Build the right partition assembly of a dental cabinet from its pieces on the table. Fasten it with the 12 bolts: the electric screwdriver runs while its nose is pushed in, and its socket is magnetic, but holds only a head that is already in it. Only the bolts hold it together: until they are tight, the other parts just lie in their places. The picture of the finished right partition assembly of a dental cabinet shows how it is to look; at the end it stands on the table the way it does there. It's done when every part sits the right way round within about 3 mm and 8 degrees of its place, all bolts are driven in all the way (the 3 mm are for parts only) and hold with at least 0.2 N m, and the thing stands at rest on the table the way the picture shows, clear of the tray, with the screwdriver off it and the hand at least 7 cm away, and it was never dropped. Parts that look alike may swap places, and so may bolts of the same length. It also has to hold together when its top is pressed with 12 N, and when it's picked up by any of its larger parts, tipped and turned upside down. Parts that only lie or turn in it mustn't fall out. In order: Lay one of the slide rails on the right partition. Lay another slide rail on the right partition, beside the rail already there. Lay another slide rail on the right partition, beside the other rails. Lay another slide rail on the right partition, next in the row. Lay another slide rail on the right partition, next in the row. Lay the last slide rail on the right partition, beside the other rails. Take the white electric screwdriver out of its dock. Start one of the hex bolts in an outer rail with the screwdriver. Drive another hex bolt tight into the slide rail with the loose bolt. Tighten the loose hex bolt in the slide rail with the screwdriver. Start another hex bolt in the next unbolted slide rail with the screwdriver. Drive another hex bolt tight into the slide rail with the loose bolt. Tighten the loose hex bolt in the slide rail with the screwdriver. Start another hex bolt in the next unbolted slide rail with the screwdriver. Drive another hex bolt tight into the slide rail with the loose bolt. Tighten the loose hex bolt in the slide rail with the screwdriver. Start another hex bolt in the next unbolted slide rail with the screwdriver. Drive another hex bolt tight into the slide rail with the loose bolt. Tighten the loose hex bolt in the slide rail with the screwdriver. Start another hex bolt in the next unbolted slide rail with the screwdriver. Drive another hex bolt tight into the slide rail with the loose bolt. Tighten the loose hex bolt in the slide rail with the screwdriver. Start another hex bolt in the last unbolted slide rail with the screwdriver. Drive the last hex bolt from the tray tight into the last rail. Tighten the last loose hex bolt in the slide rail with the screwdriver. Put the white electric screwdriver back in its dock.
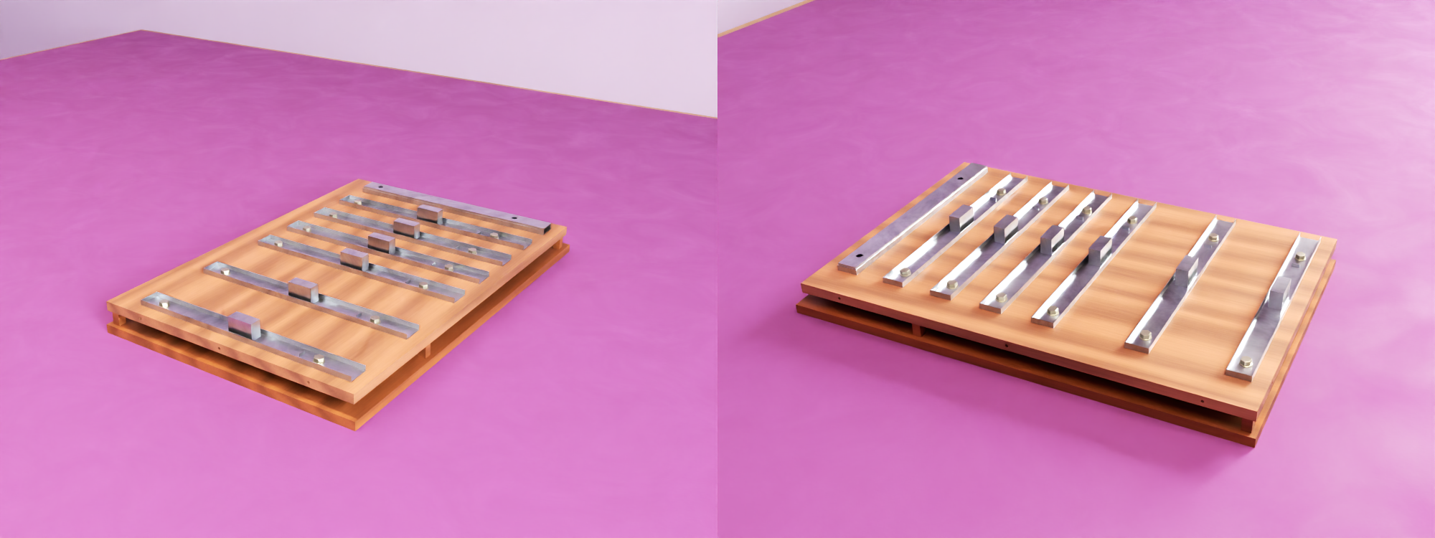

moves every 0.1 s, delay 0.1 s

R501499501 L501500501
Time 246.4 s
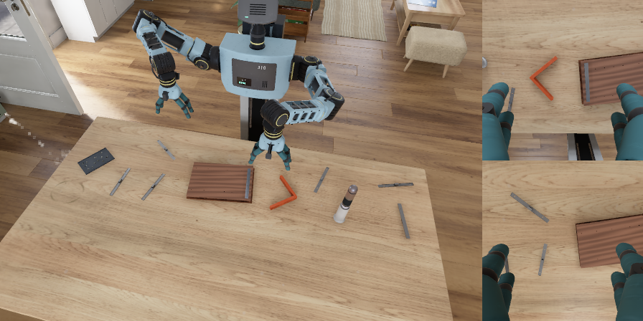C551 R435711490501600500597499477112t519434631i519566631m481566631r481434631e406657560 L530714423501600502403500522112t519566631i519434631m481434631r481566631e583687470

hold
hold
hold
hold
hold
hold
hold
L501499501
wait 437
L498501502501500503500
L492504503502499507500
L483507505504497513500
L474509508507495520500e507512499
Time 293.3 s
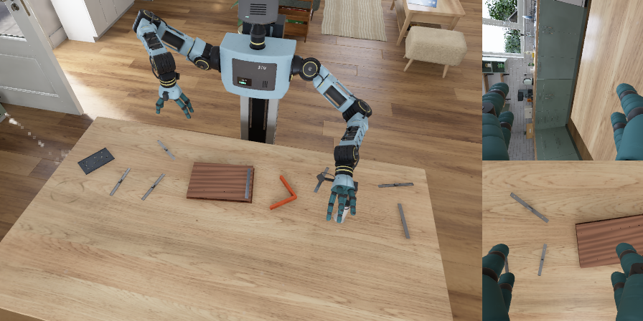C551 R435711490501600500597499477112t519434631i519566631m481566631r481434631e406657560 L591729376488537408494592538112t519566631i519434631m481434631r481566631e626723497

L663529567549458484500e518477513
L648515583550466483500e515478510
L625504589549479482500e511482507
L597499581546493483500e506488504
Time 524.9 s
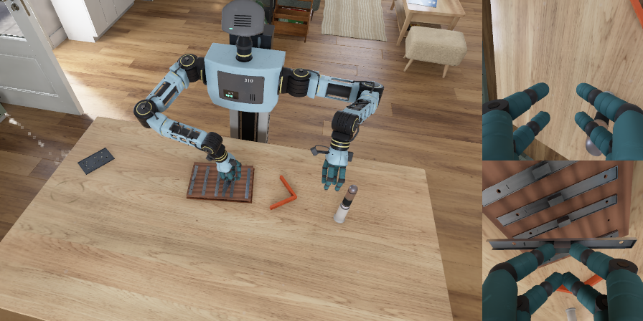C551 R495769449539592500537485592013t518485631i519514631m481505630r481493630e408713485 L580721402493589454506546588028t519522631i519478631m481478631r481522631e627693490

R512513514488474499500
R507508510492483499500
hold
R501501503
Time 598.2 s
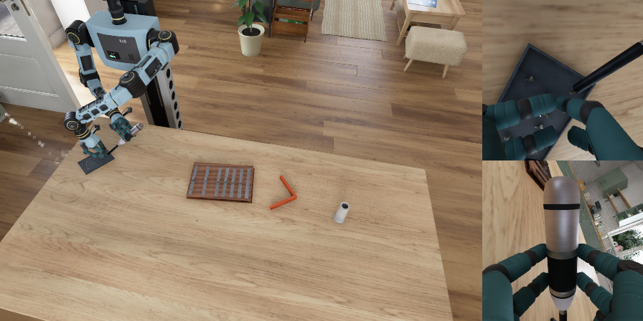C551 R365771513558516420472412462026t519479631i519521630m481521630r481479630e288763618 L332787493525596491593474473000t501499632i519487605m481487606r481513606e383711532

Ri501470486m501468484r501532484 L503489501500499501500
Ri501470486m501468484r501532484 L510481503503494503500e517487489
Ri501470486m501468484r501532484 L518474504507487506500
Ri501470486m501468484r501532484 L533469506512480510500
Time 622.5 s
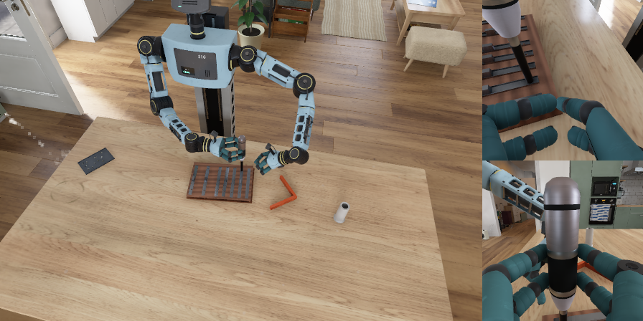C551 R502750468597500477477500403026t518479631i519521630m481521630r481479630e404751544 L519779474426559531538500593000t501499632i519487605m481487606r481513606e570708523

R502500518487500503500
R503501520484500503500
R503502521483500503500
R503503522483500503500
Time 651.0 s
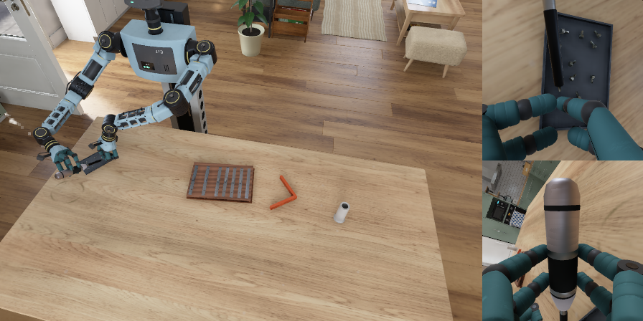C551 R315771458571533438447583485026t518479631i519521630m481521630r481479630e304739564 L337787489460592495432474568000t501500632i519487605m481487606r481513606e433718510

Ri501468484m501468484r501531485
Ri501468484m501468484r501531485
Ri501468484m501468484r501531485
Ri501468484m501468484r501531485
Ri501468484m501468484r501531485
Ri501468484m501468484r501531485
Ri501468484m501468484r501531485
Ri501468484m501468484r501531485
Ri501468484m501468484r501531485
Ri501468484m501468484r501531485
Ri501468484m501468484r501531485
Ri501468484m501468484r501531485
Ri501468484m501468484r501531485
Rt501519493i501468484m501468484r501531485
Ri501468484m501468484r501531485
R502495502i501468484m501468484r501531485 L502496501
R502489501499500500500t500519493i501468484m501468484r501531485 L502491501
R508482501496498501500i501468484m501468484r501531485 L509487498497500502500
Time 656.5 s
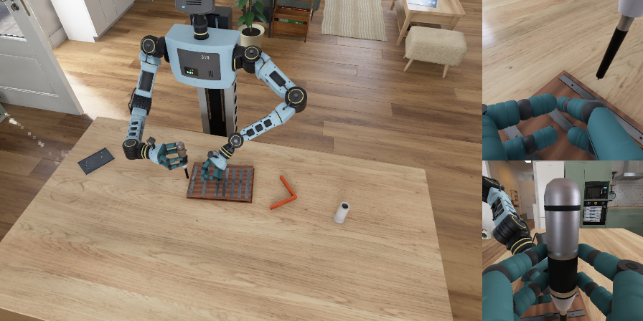C551 R445740450597499477477500403026t518479631i519521630m481521630r481479630e385746539 L465774446436559450438500579000t501500632i519487605m481487606r481513606e564712506

Ri501468484m501468484r501531485 B500561500
Ri501468484m501468484r501531485 B499558500
Ri501468484m501468484r501531485 B499553500
Ri501468484m501468484r501531485 B500548500
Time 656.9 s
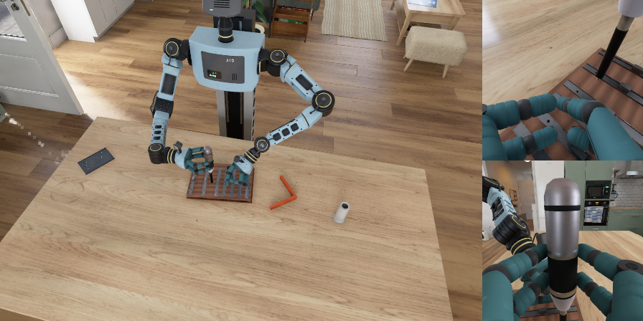C551 R472740444597499477477500403026t518479631i519521630m481521630r481479630e411746533 L492775440436559451438500579000t501500632i519487605m481487606r481513606e591712500

Ri501468484m501468484r501531485 B500542500
Ri501468484m501468484r501531485 B500534500
Ri501468484m501468484r501531485 B500527500
Ri501468484m501468484r501531485 B500519500
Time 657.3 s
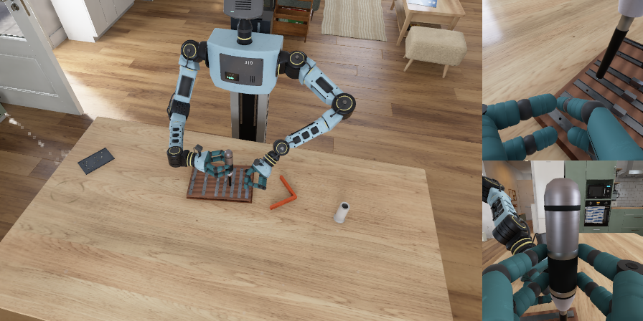C551 R491740440597499477477500403026t518479631i519521630m481521630r481479630e430746529 L510775436436559451438500579000t501500632i519487605m481487606r481513606e609713496

Ri501468484m501468484r501531485 B500510499
Ri501468484m501468484r501531485
Ri501468484m501468484r501531485 L498499502
Ri501468484m501468484r501531485
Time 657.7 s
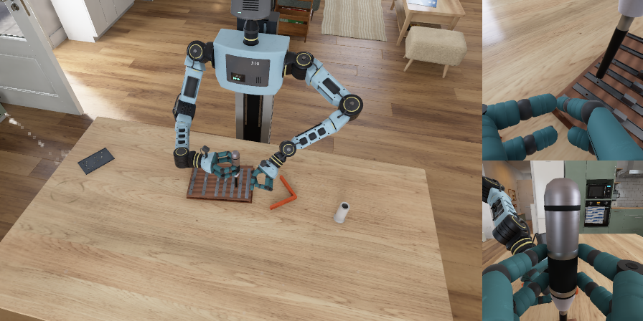C551 R495740439597499477477500403026t518479631i519521630m481521630r481479630e435746528 L515774435436559451439500579000t501500632i519487605m481487606r481513606e614713494

Ri501468484m501468484r501531485
Ri501468484m501468484r501531485
Ri501468484m501468484r501531485
Ri501468484m501468484r501531485
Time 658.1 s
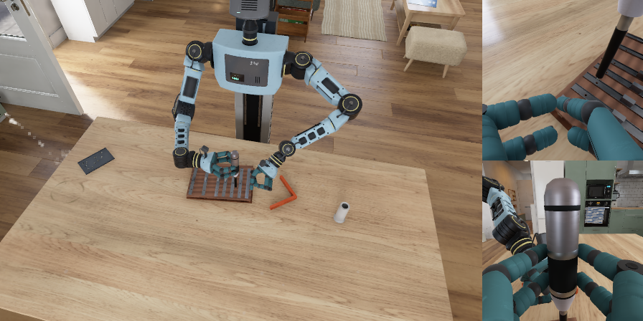C551 R495740439597499477477500403026t518479631i519521630m481521630r481479630e435746528 L515774435436559451439500579000t501500632i519487605m481487606r481513606e614712494

Ri501468484m501468484r501531485
Ri501468484m501468484r501531485
Ri501468484m501468484r501531485
Ri501468484m501468484r501531485
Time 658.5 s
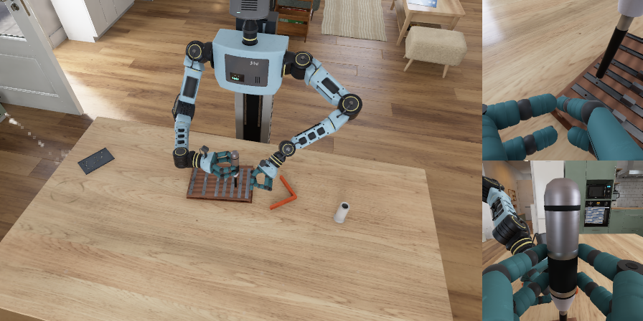C551 R495740439597499477477500403026t518479631i519521630m481521630r481479630e435746528 L515774435436559451439500579000t501500632i519487605m481487606r481513606e614712494

Ri501468484m501468484r501531485
Ri501468484m501468484r501531485
Ri501468484m501468484r501531485
Ri501468484m501468484r501531485
Ri501468484m501468484r501531485
Ri501468483m501468484r501531485
Ri501468483m501468484r501531485
Ri501468484m501468484r501531485
Ri501468484m501468484r501531485
Ri501468484m501468484r501531485
Ri501468484m501468484r501531485
Ri501468484m501468484r501531485
Ri501468484m501468484r501531485
Ri501468484m501468484r501531485
Ri501468484m501468484r501531485
Ri501468484m501468484r501531485
Ri501468484m501468484r501531485
Ri501468484m501468484r501531485
Ri501468484m501468484r501531485
Ri501468484m501468484r501531485
Ri501468484m501468484r501531485
Ri501468484m501468484r501531485
Ri501468484m501468484r501531485
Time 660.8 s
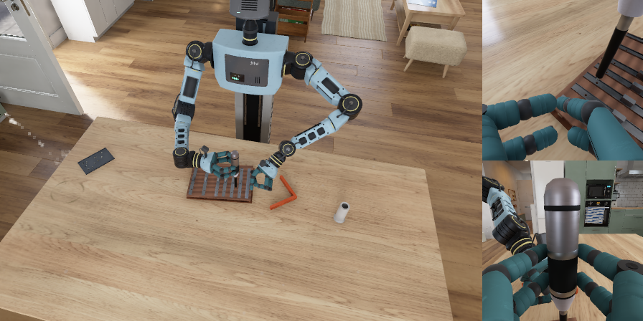C551 R495740439597499477477500403025t518479631i519521630m481521630r481479630e435746528 L515774435436559451439500579000t501500632i519487605m481487606r481513606e614712494

Ri501468484m501468484r501531485
Ri501468484m501468484r501531485
Ri501468484m501468484r501531485
Ri501468484m501468484r501531485
Ri501468484m501468484r501531485
Ri501468484m501468484r501531485
Ri501468484m501468484r501531485
Ri501468484m501468484r501531485
Ri501468484m501468484r501531485
Ri501468484m501468484r501531485
Ri501468484m501468484r501531485
Ri501468484m501468484r501531485
Ri501468484m501468484r501531485
Ri501468484m501468484r501531485
Ri501468484m501468484r501531485
Ri501468484m501468484r501531485
Ri501468484m501468484r501531485
Ri501468484m501468484r501531485
Ri501468484m501468484r501531485
Ri501468484m501468484r501531485
Ri501468484m501468484r501531485
Ri501468484m501468484r501531485
Ri501468484m501468484r501531485
Ri501468484m501468484r501531485
Ri501468484m501468484r501531485
Ri501468484m501468484r501531485
Ri501468484m501468484r501531485
Ri501468484m501468484r501531485
Ri501468484m501468484r501531485
R500499501i501468484m501468484r501531485
R506503500i501468484m501468484r501531485 L501501501
R512507498i501468484m501468484r501531485 L502503501
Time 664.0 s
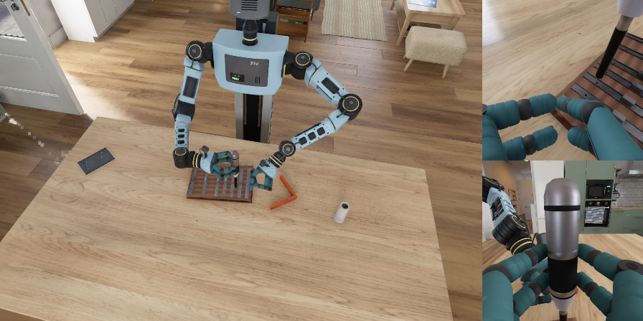C551 R495740439597499477477500403025t518479631i519521630m481521630r481479630e435746528 L515774435436559451439500579000t501500632i519487605m481487606r481513606e614712494

R513510498i501468484m501468484r501531485 L504505500
R509511499i501468484m501468484r501531485 L505507500
R504509501i501468484m501468484r501531485 L505508500
R501506502i501468484m501468484r501531485 L505508501
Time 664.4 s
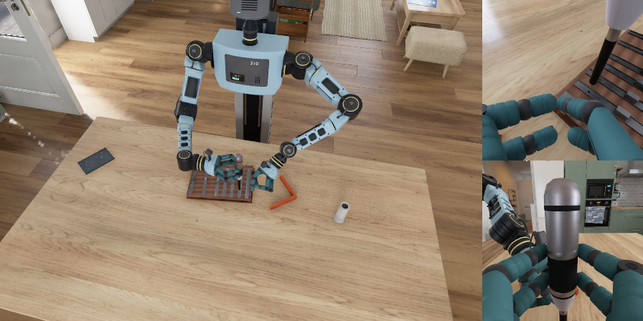C551 R499744438597499477477500403025t518479631i519521630m481521630r481479630e437746527 L516776434436559450439500579000t501500632i519487605m481487606r481513606e614713495

R500504502i501468484m501468484r501531485 L505508500
R499503501i501468484m501468484r501531485 L505507500500500499500
R499503501i501468484m501468484r501531485 L504507500
R499502501i501468484m501468484r501531485 L503505501
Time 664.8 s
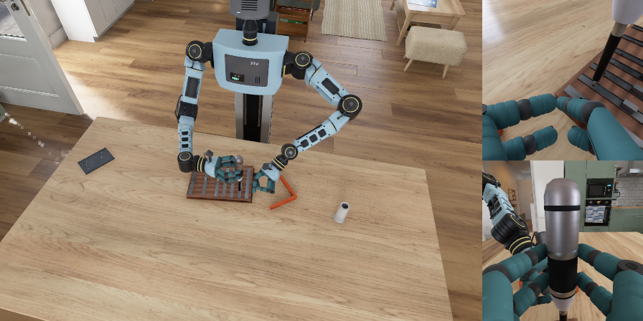C551 R499746438597499477477500403025t518479631i519521630m481521630r481479630e438746527 L518779434436559451439500579000t501500632i519487605m481487606r481513606e615714496

Ri501468484m501468484r501531485 L502503501
Ri501468484m501468484r501531485
Ri501468484m501468484r501531485
Ri501468484m501468484r501531485
Ri501468484m501468484r501531485
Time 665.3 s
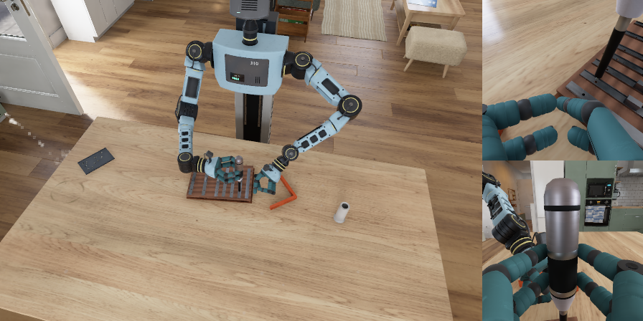C551 R499747438597499477477500403025t518479631i519521630m481521630r481479630e438746527 L519780434437560451439500579000t501500632i519487605m481487606r481513606e615715496

Ri501468484m501468484r501531485
Ri501468484m501468484r501531485
Ri501468484m501468484r501531485
Ri501468484m501468484r501531485
Ri501468484m501468484r501531485
Ri501468484m501468484r501531485
Ri501468484m501468484r501531485
Ri501468484m501468484r501531485
Ri501468484m501468484r501531485
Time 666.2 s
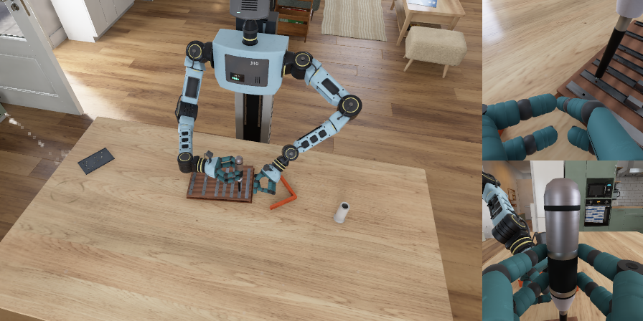C551 R499747438597499477477500403025t518479631i519521630m481521630r481479630e438746527 L519780434437560451439500579000t501500632i519487605m481487606r481513606e615715496

R500499502i501468484m501468484r501531485
R500500502i501468484m501468484r501531485
R500501502i501468483m501468484r501531485
R499502502i501468483m501468484r501531485
R499502502i501468484m501468484r501531485
Ri501468484m501468484r501531485
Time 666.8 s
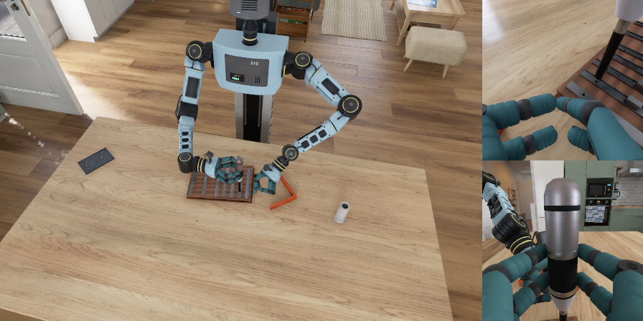C551 R499747438597499477477500403025t518479631i519521630m481521630r481479630e438746527 L519780434437560451439500579000t501500632i519487605m481487606r481513606e615715496

R500501501i501468484m501468484r501531485
Ri501468484m501468484r501531485
R500501501i501468484m501468484r501531485
Ri501468483m501468484r501531485
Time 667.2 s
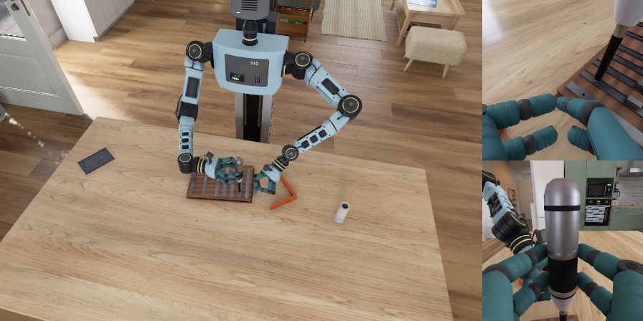C551 R499748438597499477477500403025t518479631i519521630m481521630r481479630e439746527 L519780434437560451439500579000t501500632i519487605m481487606r481513606e615715496

Ri501468483m501468484r501531485
R499500502i501468484m501468484r501531485
R499501502i501468484m501468484r501531485
Ri501468484m501468484r501531485
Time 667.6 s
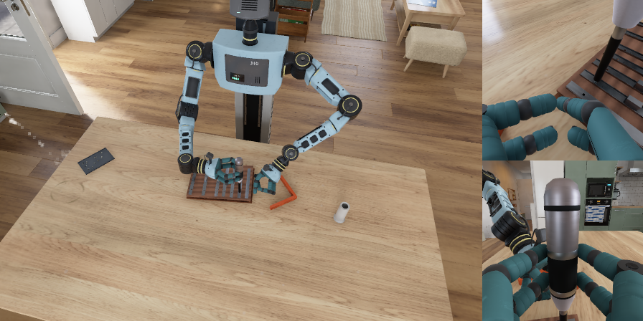C551 R499749438597499477477500403025t518479631i519521630m481521630r481479630e439746527 L519780434437560451439500579000t501500632i519487605m481487606r481513606e615715496

Ri501468483m501468484r501531485
Ri501468483m501468484r501531485
Ri501468484m501468484r501531485
Ri501468484m501468484r501531485
Ri501468484m501468484r501531485
Ri501468483m501468484r501531485
Ri501468483m501468484r501531485
Ri501468484m501468484r501531485
Ri501468484m501468484r501531485
Ri501468484m501468484r501531485
Ri501468483m501468484r501531485
Ri501468483m501468484r501531485
Ri501468484m501468484r501531485
Ri501468484m501468484r501531485
R499499501i501468484m501468484r501531485
R499500501i501468483m501468484r501531485
Ri501468483m501468484r501531485
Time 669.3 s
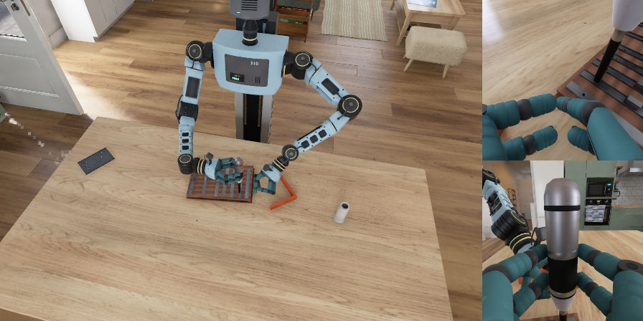C551 R499749438597499477477500403025t518479631i519521630m481521630r481479630e439746527 L519780434437560451439500579000t501500632i519487605m481487606r481513606e615715496

Ri501468484m501468484r501531485
Ri501468484m501468484r501531485
Ri501468484m501468484r501531485
Ri501468483m501468484r501531485
Ri501468483m501468484r501531485
Ri501468483m501468484r501531485
Ri501468484m501468484r501531485
Ri501468484m501468484r501531485
Ri501468484m501468484r501531485
Ri501468483m501468484r501531485
R500499502i501468483m501468484r501531485
R500500502i501468483m501468484r501531485
R500501502i501468484m501468484r501531485
Ri501468484m501468484r501531485
R500502502i501468483m501468484r501531485
R499503501i501468483m501468484r501531485
